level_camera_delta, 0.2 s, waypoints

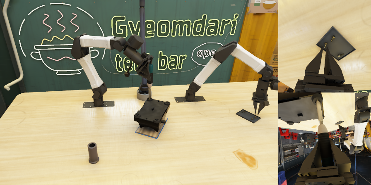R 62 520 1075, 77 56 -29, 34 2 94, 32. L 686 726 1046, 3 100 -3, -92 4 40, 11. Camera 761, 0 49 87, 100 -1 0

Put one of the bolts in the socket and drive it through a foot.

R500501500500500500490
